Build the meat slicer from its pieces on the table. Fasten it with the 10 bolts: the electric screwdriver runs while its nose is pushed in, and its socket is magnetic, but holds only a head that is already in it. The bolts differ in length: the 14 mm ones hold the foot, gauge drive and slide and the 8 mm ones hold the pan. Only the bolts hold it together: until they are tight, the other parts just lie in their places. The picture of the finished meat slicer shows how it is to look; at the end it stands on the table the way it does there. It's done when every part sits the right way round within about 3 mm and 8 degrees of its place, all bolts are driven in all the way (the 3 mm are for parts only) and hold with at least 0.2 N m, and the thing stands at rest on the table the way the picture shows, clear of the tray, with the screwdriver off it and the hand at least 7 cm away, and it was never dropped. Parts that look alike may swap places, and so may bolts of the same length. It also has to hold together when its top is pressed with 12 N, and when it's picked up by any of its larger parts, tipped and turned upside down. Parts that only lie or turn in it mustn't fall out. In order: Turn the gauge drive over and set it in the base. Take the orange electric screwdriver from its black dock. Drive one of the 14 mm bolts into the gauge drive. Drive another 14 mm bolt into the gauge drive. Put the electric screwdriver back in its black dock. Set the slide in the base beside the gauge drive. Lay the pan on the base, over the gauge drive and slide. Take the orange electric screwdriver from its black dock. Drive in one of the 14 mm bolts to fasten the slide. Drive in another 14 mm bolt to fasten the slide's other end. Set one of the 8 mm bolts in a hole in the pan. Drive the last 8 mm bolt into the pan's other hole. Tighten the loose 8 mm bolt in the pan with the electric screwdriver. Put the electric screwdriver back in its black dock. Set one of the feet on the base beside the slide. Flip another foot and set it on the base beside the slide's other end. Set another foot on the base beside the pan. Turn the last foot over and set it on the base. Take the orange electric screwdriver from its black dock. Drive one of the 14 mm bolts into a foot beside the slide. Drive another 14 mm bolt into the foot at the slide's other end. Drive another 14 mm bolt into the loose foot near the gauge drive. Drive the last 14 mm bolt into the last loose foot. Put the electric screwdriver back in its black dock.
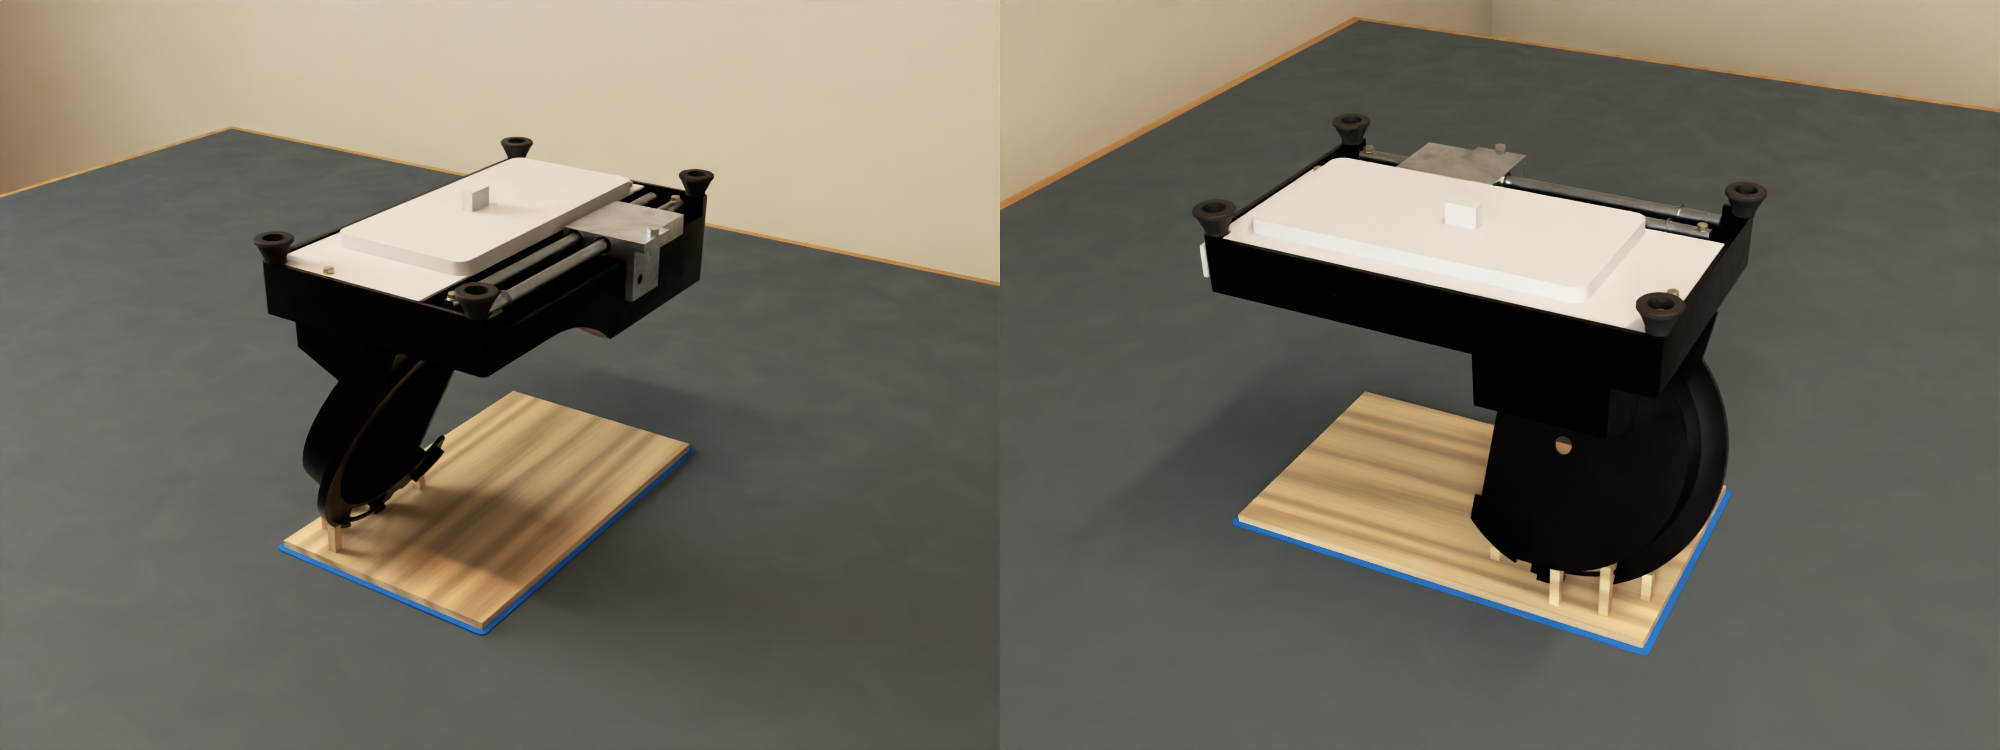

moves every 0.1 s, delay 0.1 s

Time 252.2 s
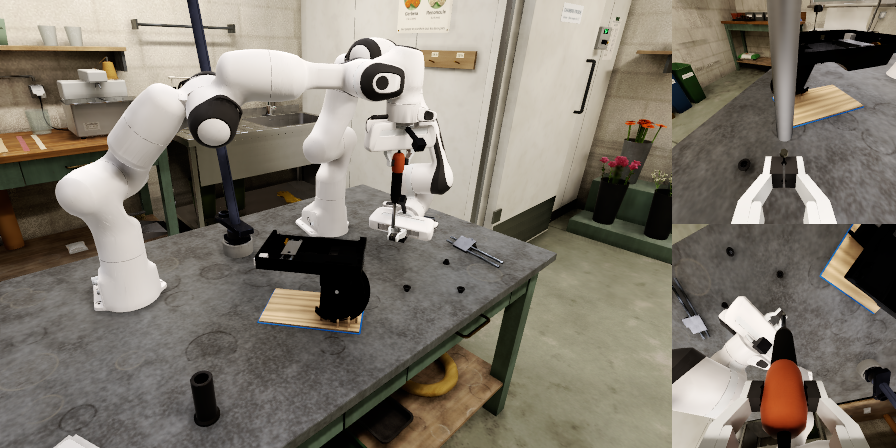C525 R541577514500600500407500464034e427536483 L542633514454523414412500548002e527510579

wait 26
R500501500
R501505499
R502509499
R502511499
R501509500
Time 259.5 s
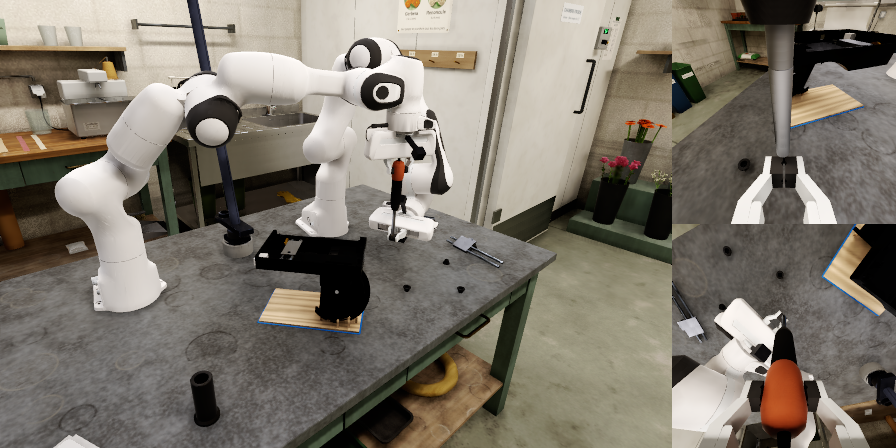C525 R542582514500600500407500464034e426536481 L542633514454523414412500548002e528510579

hold
R501500499
R502500500
R501500500
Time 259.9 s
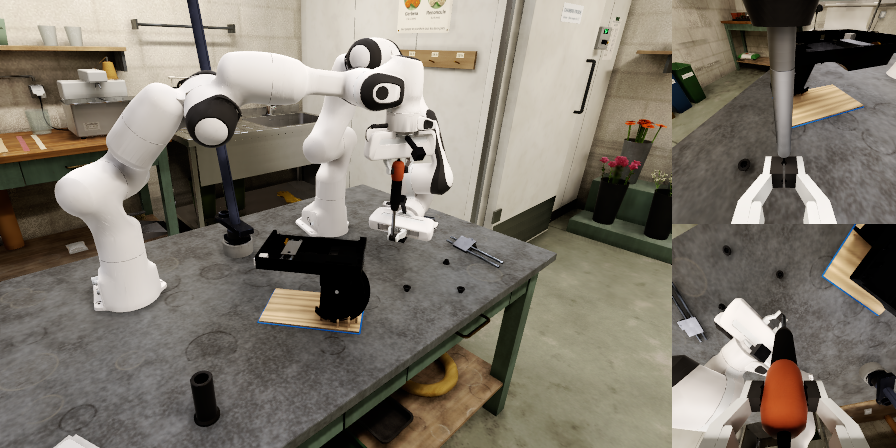C525 R542582513499600501407500464034e427536481 L542633514454523414412500547002e527510579

R500500501
hold
hold
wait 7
R500500500500503499500
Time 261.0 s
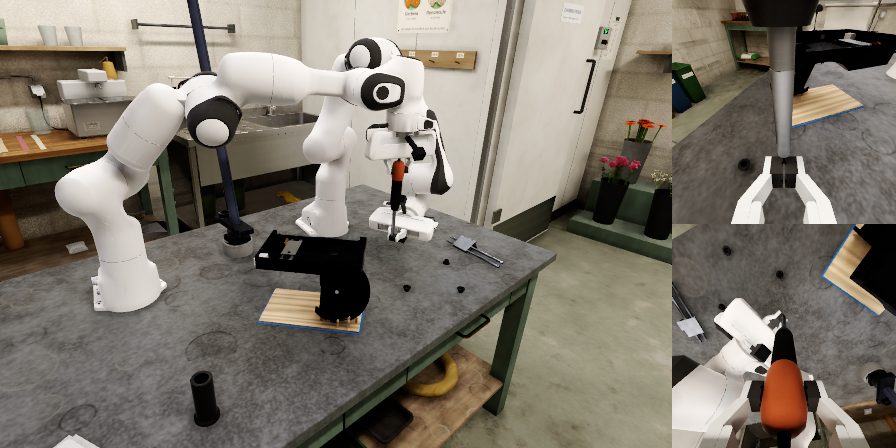C525 R542582514499600500407500464034e427536481 L542633514454523414412500548002e528510579

R500500500500509499500
R500500500500513500500 L500499500
R500500500500513500500
R500500501500513500500
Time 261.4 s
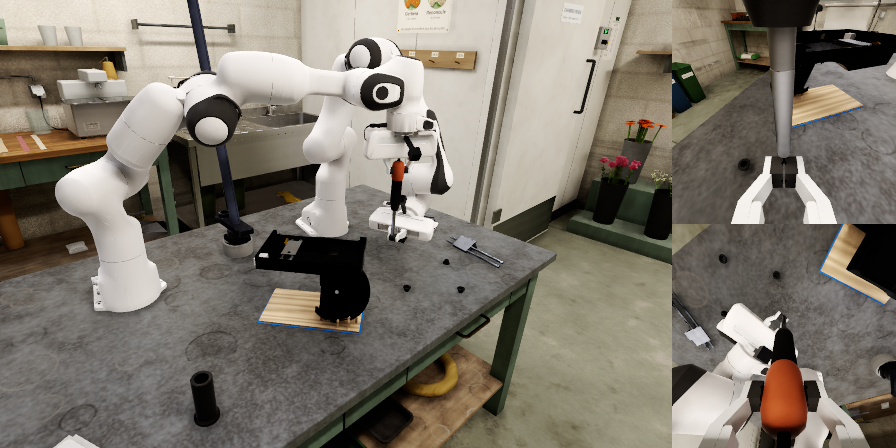C525 R542582514500600501402500479034e426536482 L542633514454523414412500548002e527510579

R500500501500513500500
R500501501500513500500
R500500500500513499500
R500500500500513500500
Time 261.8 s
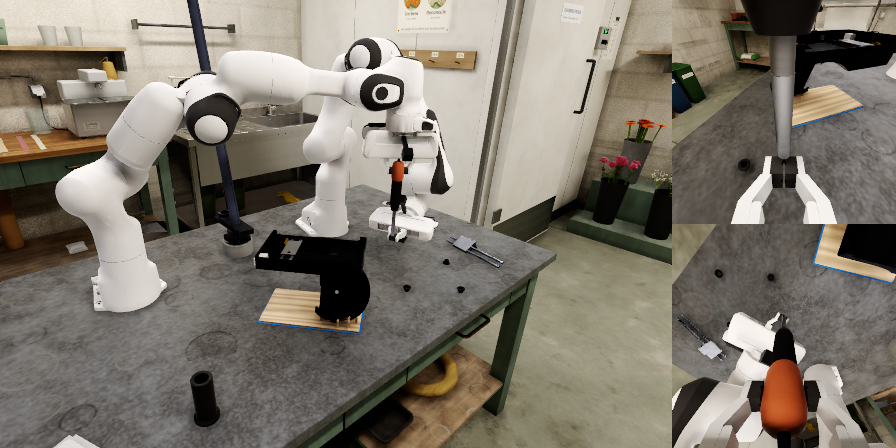C525 R542583514500600500400500499034e426535482 L542633514454523414412500548002e527510579

R500500500500513500500
R500500500500514500500
R500499500500514500500
R501499501500513500500
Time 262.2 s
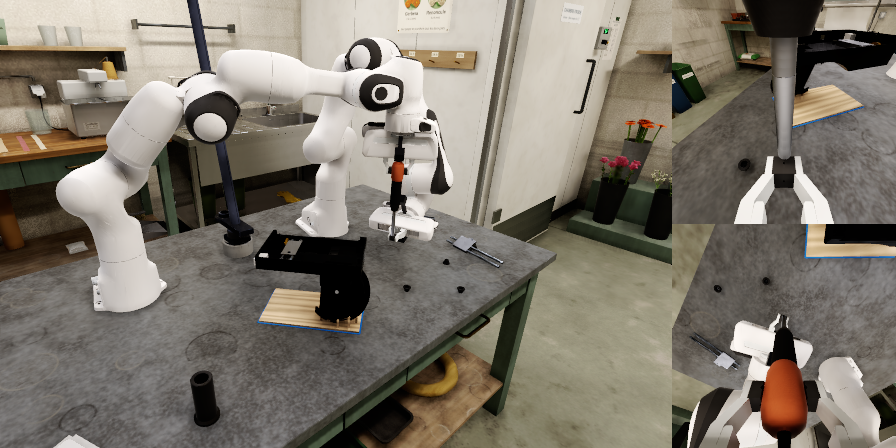C525 R542583514499600500402499520034e426535483 L542633514454523414412500548000e527510579

R500499501500513499500
R500500501500513499500
R500500500500513500500
R500500500500513500500
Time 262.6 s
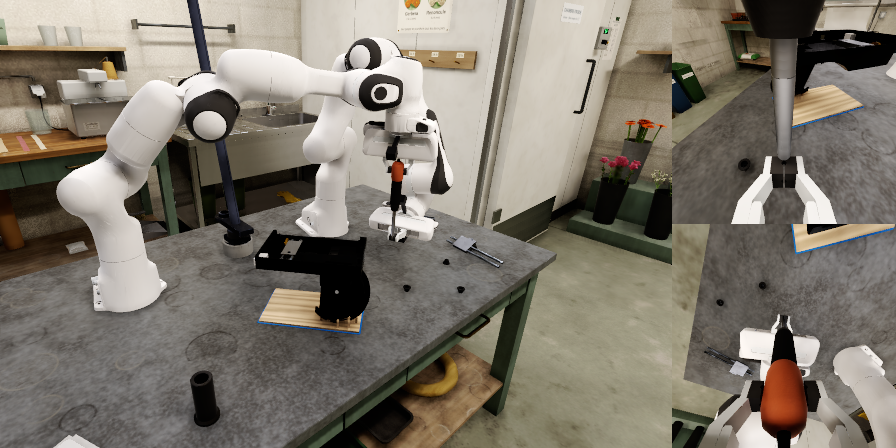C525 R542583514500600500408500539034e426535484 L542633514454523414412500548002e527510579

R500500500500513500500
R500499500500513500500
R500499500500513499500
R500499500500513499500
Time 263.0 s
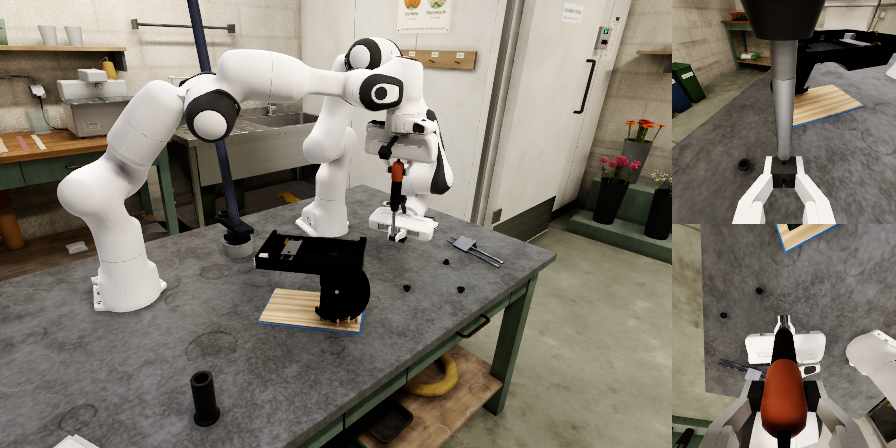C525 R542583514500600500417500556034e425535484 L542633514454523414412500548001e527510579

R500500500500514500500
R501500500500514500500
R501499500500513500500
hold
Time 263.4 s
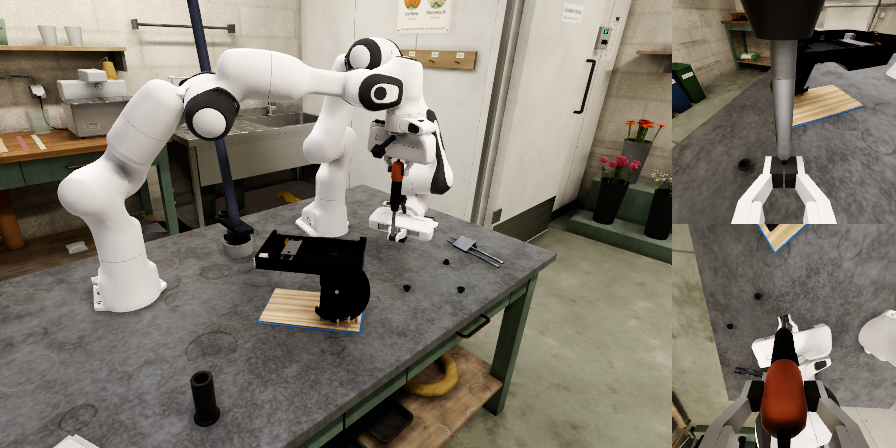C525 R542583514499600500431499572034e426535485 L542633514454523414412500548002e527510579

R500499501500498499500
R500500501500493499500
R500500500500492499500
R501500500500494500500
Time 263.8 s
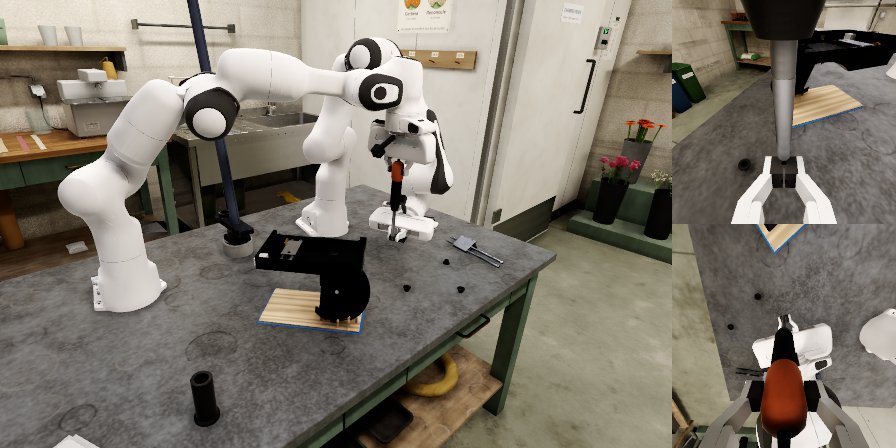C525 R542583514500600500426500568034e425535485 L542633514454523414412500547002e528510579

hold
R501499500
R500498500
hold
R500498500500500499500
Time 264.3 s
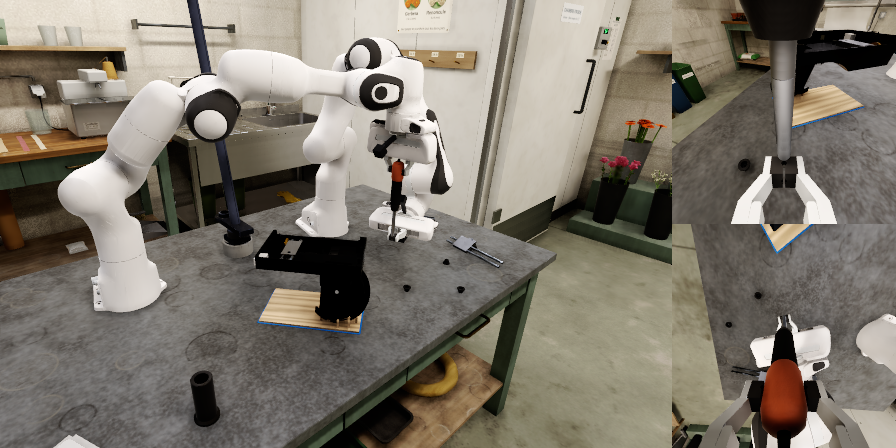C525 R542583514499600500425500566034e426535485 L542633514454522414412500548002e527510579

hold
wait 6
R500499500
R500501500
R500502500
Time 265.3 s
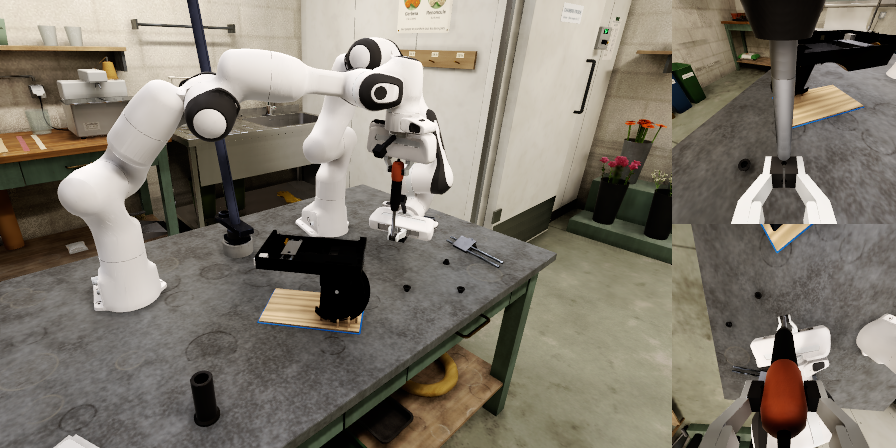C525 R542583514500600500425500566034e425535485 L542633514454523414412500547002e527510579

R500502500
L500500500499500500515
L500499500499500500508
L500499500500500500500
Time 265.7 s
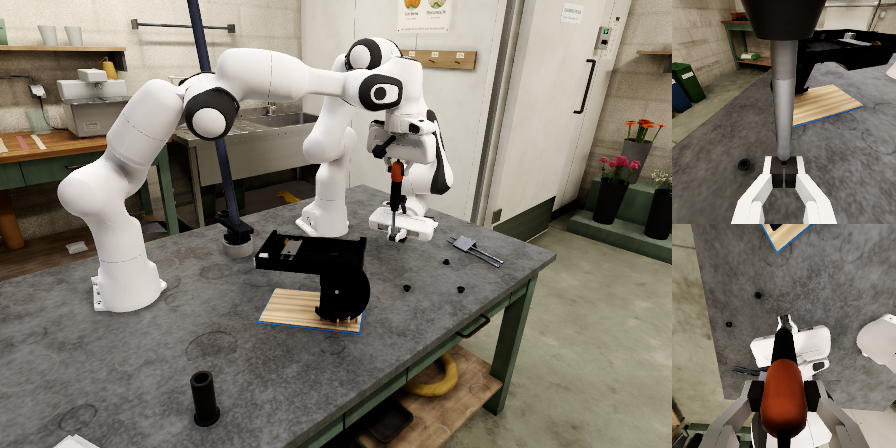C525 R542583514500600499425500566034e425534484 L542634514454522414412500548011e528510578

hold
hold
R500497500
R500495500
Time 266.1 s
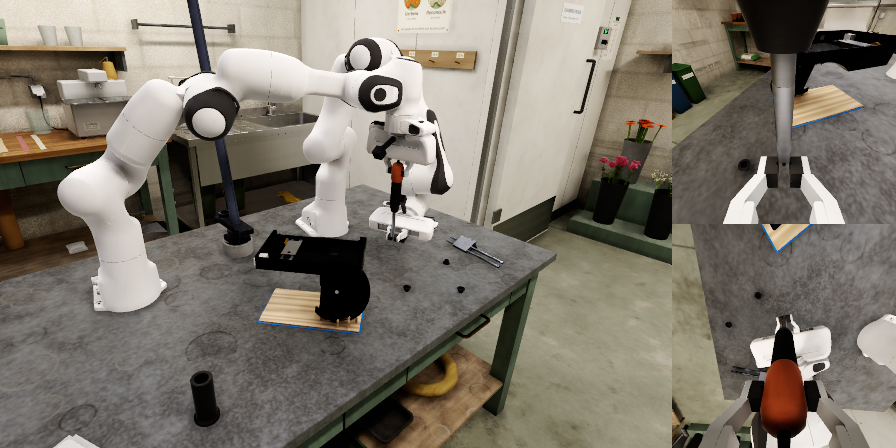C525 R542583514500600500425500566034e425534484 L542633514454522414412500548010e528510579

R500493500 L501501501
R500492500 L502501504
R501490500 L506501510
R501488500 L509500516
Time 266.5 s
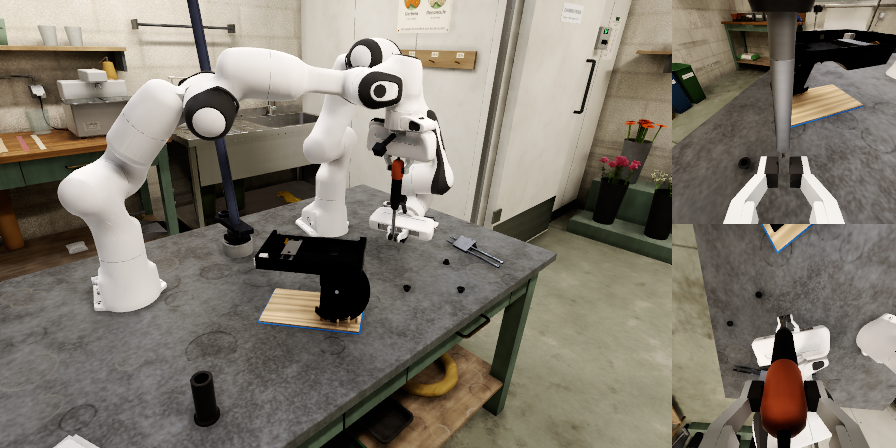C525 R542580514500600500425500566034e425535485 L543634516454522414412500548010e528510579

R500489500 L509501519
R499492501 L508501517
L504501509
R500497500
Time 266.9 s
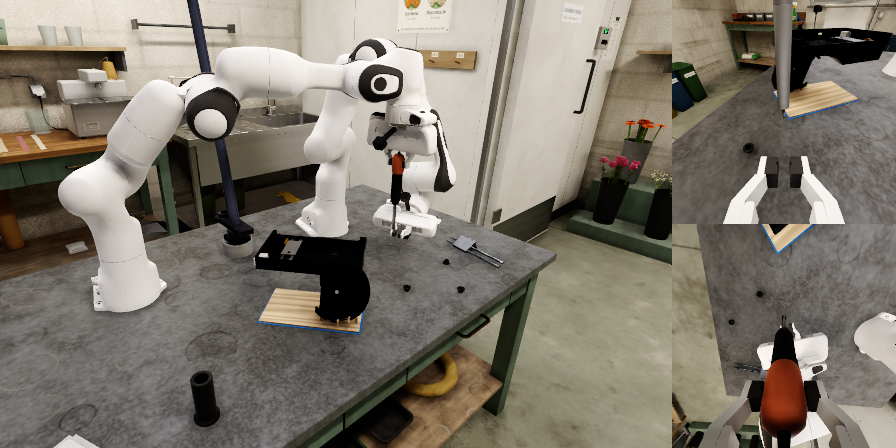C525 R542577515500600500425500566034e426535485 L546634523454522414412500547010e530510581

hold
hold
R500500500
hold
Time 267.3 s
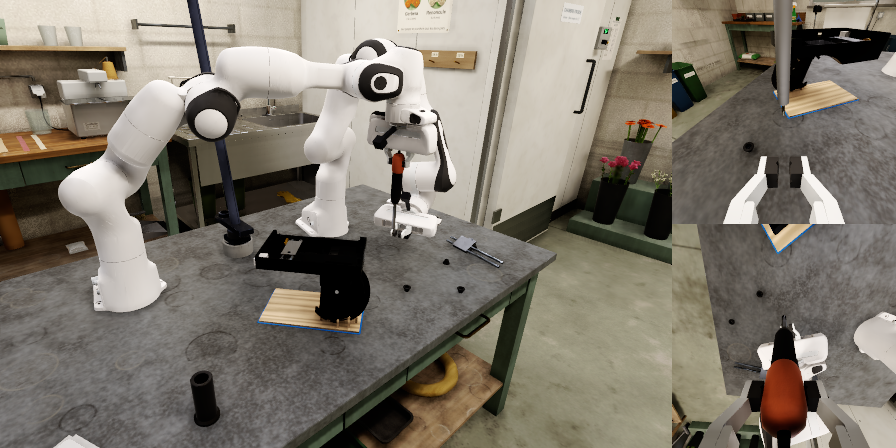C525 R542577515500600500425500566034e426535485 L546634523454522414412500548010e530510581

hold
hold
hold
hold
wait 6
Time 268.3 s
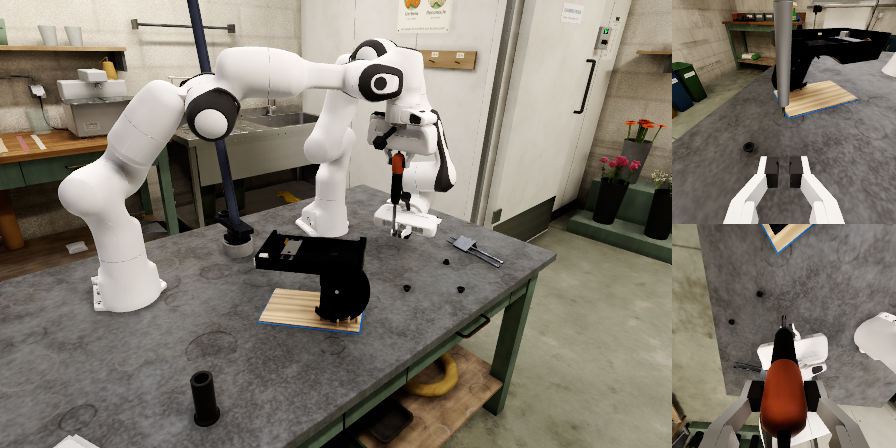C525 R542577515500600500425500566034e426535485 L546634522454522414412500548010e530510581

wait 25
R500498500 L501500501
R497495497500499500500 L502499506503500501500
R492492493 L504498513506500502500
R484486486500498500500 L509496523512500503500
